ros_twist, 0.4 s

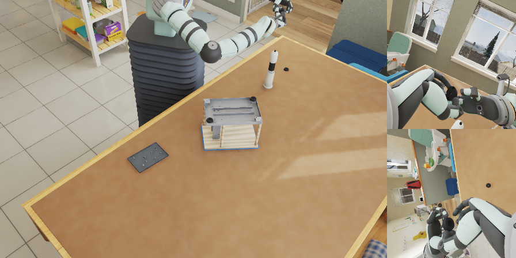R 549 4 1117, 1 94 34, 50 29 -82, 26, tips 14 13 90, 13 65 91, 5 36 62. L 549 -7 1115, 0 -94 -34, -100 0 0, 13, tips 14 -21 91, 14 -57 91, 5 -37 57. Base. Camera 521 -1576 1892, -17 67 -72, 97 25 1

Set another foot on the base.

right_twist: {linear: {x: 0.002, y: 0.010, z: 0.003}, angular: {x: 0.00, y: 0.00, z: 0.00}}
right_gripper: {position: 0.025}
right_thumb: {thumb_x: 0.000, thumb_y: 0.000, thumb_z: 0.000}
right_index: {index_x: 0.000, index_y: 0.000, index_z: 0.000}
right_middle: {middle_x: 0.000, middle_y: 0.000, middle_z: 0.000}
left_twist: {linear: {x: 0.000, y: 0.000, z: 0.000}, angular: {x: 0.00, y: 0.00, z: 0.00}}
left_gripper: {position: 0.011}
left_thumb: {thumb_x: 0.000, thumb_y: 0.000, thumb_z: 0.000}
left_index: {index_x: 0.000, index_y: 0.000, index_z: 0.000}
left_middle: {middle_x: 0.000, middle_y: 0.000, middle_z: 0.000}
cmd_vel: {linear: {x: 0.000, y: 0.000}, angular: {z: 0.000}}
